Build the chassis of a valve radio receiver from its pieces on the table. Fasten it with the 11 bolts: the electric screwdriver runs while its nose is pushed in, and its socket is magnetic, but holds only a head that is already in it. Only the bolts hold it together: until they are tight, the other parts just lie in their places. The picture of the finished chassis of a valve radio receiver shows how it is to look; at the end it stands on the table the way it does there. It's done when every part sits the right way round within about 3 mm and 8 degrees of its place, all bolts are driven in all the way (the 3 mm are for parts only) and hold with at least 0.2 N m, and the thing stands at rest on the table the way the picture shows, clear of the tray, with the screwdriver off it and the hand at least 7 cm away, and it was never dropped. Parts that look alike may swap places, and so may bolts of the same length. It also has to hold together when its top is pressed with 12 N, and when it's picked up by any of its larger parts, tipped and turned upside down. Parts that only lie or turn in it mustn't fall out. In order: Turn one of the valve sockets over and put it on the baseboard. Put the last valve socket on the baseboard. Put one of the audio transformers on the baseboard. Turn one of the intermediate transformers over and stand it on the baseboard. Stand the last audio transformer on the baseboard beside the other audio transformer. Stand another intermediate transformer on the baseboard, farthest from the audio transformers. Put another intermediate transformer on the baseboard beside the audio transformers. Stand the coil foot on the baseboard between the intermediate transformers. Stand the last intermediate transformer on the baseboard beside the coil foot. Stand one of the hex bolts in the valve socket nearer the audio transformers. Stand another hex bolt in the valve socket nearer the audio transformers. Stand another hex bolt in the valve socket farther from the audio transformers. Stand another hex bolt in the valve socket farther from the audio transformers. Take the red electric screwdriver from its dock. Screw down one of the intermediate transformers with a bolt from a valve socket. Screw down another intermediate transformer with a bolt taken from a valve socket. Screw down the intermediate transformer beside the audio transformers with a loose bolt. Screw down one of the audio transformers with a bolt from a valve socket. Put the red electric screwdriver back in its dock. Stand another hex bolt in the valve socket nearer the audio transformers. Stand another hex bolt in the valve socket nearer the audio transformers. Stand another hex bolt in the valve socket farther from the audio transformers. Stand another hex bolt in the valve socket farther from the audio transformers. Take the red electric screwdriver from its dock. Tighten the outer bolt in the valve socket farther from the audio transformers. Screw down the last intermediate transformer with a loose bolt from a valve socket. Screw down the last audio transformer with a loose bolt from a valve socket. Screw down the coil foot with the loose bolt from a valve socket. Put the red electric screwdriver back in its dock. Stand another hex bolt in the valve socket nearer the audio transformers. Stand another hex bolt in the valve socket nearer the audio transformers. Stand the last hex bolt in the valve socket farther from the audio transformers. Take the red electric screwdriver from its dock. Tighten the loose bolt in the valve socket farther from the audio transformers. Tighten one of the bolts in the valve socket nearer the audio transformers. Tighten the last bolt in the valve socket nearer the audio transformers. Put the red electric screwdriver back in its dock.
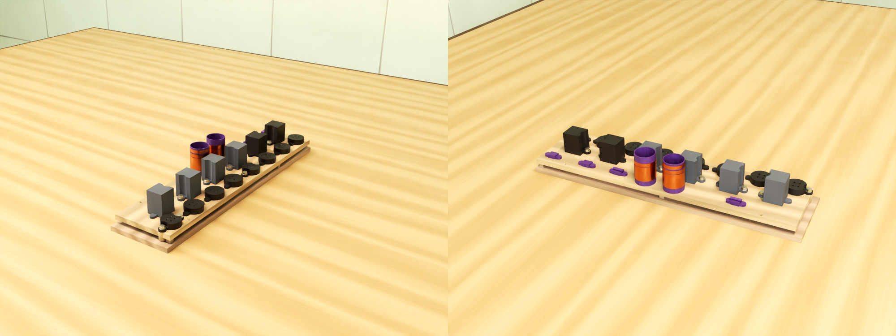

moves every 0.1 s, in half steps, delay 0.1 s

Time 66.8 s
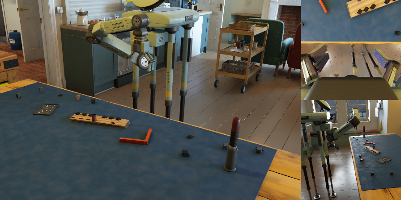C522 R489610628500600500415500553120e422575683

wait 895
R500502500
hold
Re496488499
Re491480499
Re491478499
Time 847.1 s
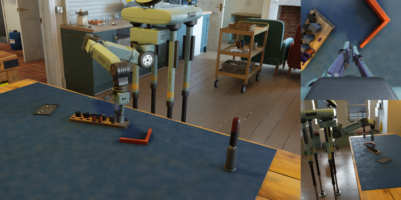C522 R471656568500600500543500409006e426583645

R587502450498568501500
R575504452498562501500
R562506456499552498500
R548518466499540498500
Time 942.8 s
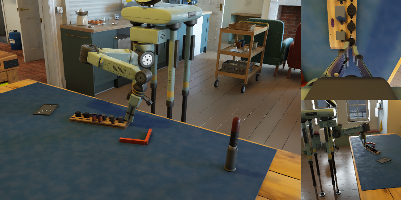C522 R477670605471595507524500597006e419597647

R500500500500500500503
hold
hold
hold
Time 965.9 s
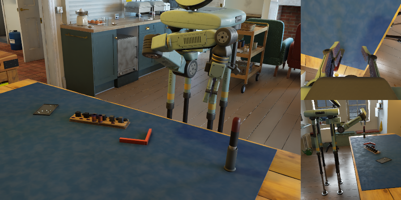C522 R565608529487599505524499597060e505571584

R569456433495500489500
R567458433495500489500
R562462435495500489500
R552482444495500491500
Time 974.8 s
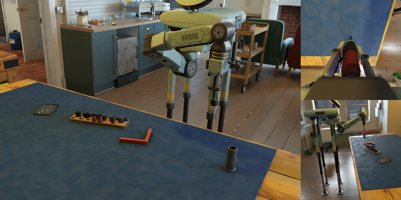C522 R565605526500600499557501582030e506570585

R421502564502538499500
R423502563502538499500
R424504565502538499500
R425506571502538499500
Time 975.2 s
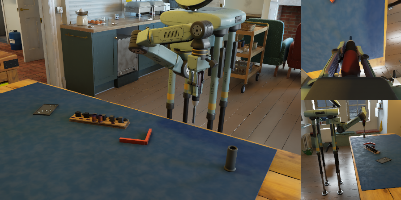C522 R549606540500600499578501563030e489570600

R426506573502536499500
R429508568502536501500
R432508565502538501500
R431508569502538499500
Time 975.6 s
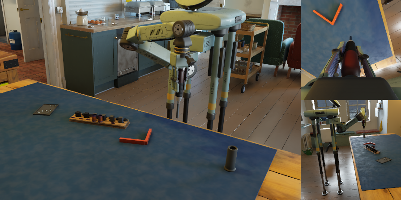C522 R533608555499600499592501539030e478570620

R427508570502536499500
R424508571502538499500
R422506568502538499500
R422504566500536500500
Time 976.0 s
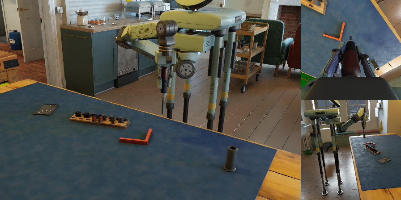C522 R517609570500600499599500511030e471572641

R422504568500536500500
R422506572502538501500
R424508571502536501500
R425506569500536500500
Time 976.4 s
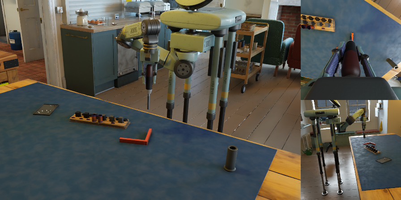C522 R500611585500600500599500484030e469576664

R425504569500538500500
R427504568500538500500e528506585
R433508562502534501500e539490580
R444514555502528501500
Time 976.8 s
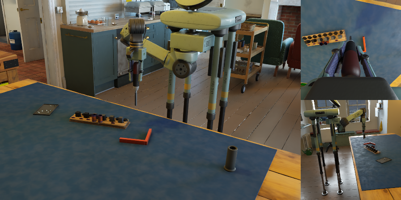C522 R484613600500600499590500457030e473580684

R460522539500520500500
R473534523500514500500
R486544510
R496546499
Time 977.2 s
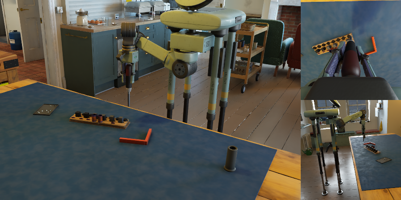C522 R476619608500600500583500445030e478582694

R499542496
R501536498
R501524498
R502510499
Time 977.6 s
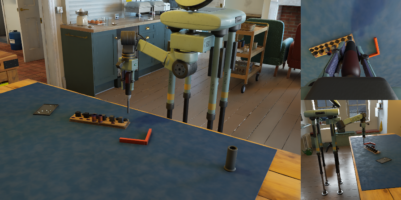C522 R475628607500600500583500445030e477586695

hold
hold
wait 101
R500500500
R498502499
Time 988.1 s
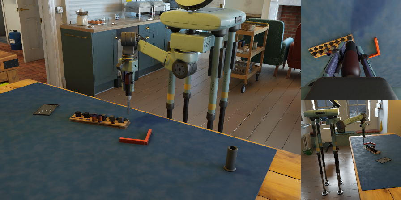C522 R475629607500600500583500445030e477587696

R496506495
R496508495
R498508494
R498506492
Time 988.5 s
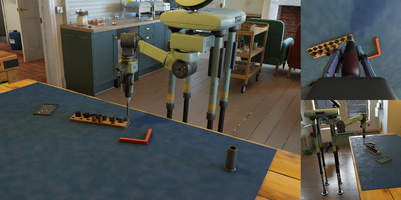C522 R475631606500600500583500445030e476588695

R498506492
R498508494
R499508496
R500508500
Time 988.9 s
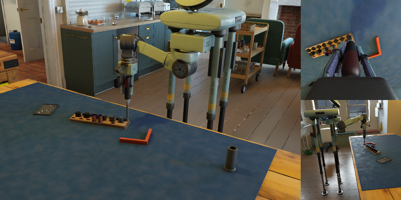C522 R474633605500600500583500445030e475588694

R501508502
R501506502
R500504500
R500502500
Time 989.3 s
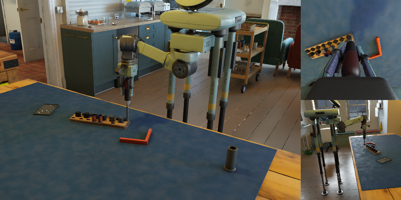C522 R474635605500600500583500445030e475589694

R500502500
hold
R498500501500498500500
R498500501500486500500
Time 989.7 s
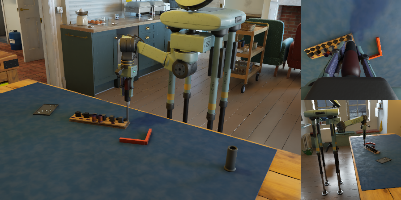C522 R474635605500600500583500445030e475590694

R500500500500474500500
R502502499500466500500e498508501
R502502501500466500500e503492503
R502502499500466500500e508480506
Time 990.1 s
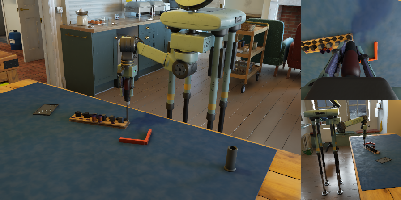C522 R474635605500600500594500466030e475590694

R500502500500466500500
R500502500500466500500
R500502500498466501500
R502502499498466501500
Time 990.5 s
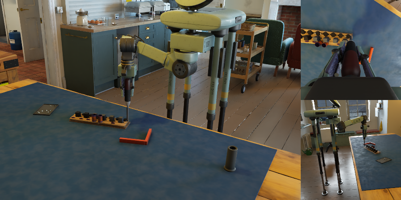C522 R475635605500600500599500488030e475590694

R499502498500466500500e502492501
R499502498500466500500e507476504
R499502498498466501500
R500502500498466501500
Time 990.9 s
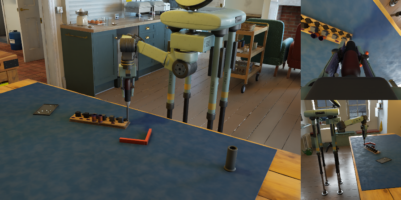C522 R475635605500600501599500514030e475589694

R500502500498466501500
R499504498498466501500
R499504498498464501500e498512501
R500502500498464501500e504496505
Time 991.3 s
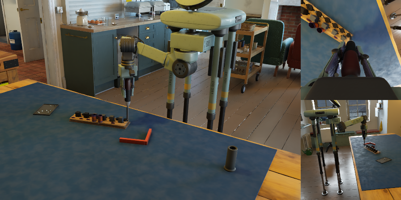C522 R475636605500600501592500539030e474591694

R501500502498466501500e509484510
R501502502498466501500
R500502500498468501500
R499502498500482500500
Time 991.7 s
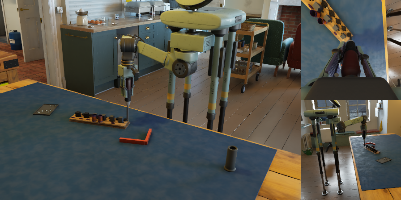C522 R475636606500600500579500562030e475590694

hold
R500502500498500501500
hold
hold
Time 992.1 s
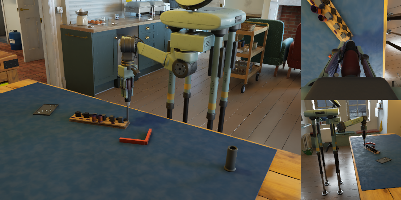C522 R475636605500600500575500566030e474591694

R500498500500500500500
hold
R500494500
R500492500
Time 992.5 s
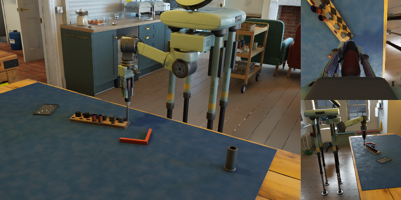C522 R475636605500600500575500566030e475591694

hold
R500496500
hold
hold
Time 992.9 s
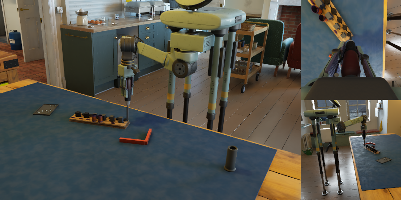C522 R475635605500600500575500566030e475591694

hold
hold
hold
hold
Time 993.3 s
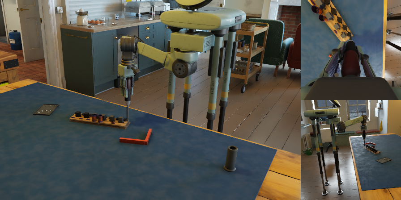C522 R475635605500600500575500566030e475591694

hold
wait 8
R500494500
R500492500
R500490500
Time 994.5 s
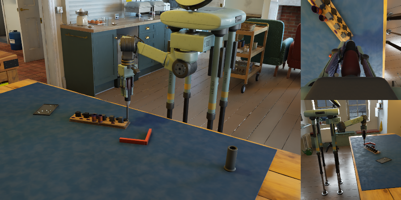C522 R475635605500600500575500566030e475591694

R502484499
R501474498
R488466493
R461462489
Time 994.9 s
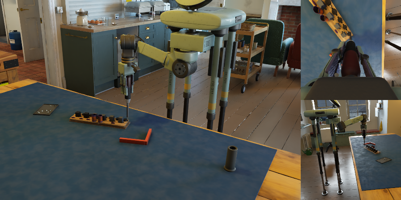C522 R474630605500600500575500566030e475588693

R443476486499500498500
R440496483
R454512487
R480520496
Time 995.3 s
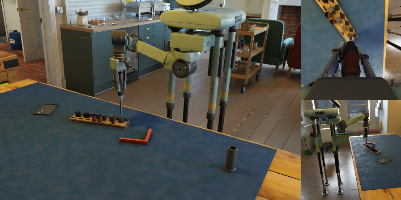C522 R464627602501600500575499566030e473588690

R496518501
R501508502
hold
hold
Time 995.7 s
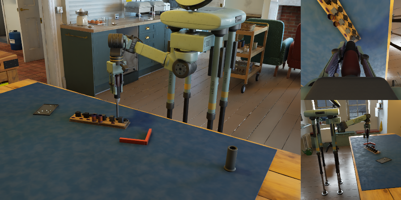C522 R462630602501600500575500566030e472590689

hold
hold
hold
hold
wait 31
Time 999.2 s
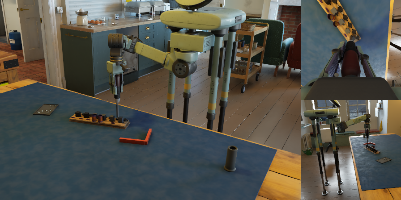C522 R462630602501600500575500566030e472590689

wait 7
R500500500
hold
R502504499
R502506499
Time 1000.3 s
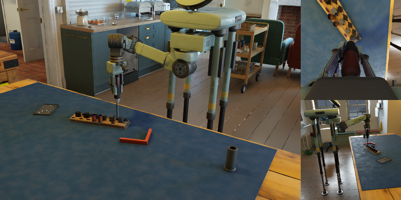C522 R462631602501600500575500566030e472590689

R502508501
R503508503
R503506503
R502506501
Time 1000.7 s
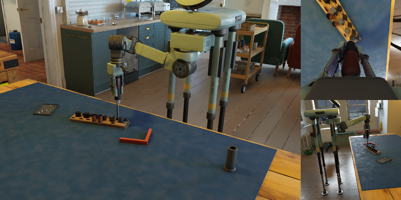C522 R462633602501600500575500566030e472591690

R504506499
hold
R500502500
R500502500499500498500
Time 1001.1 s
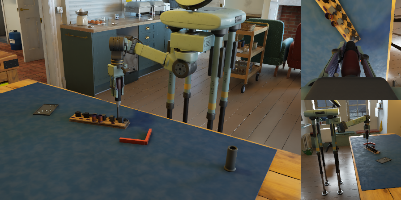C522 R463634602500600500575500566030e472592690

R500502500
hold
R501502502
R501502502
